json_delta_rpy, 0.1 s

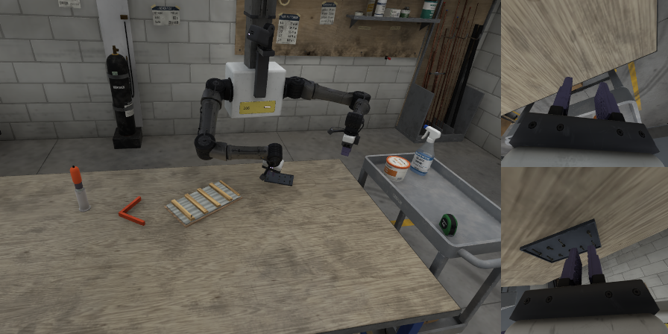R 422 -11 62, -42 16 -89, -57 -81 12, 14. L 465 371 169, 0 0 -100, -73 68 0, 39. Base. Camera 1700 -562 969, -80 27 -54, 28 96 6

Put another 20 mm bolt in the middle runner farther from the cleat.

{"right": {"position": {"x": -8.8, "y": 15.4, "z": -1.6}, "rotation": {"roll": 2.8, "pitch": 1.0, "yaw": 2.1}}}
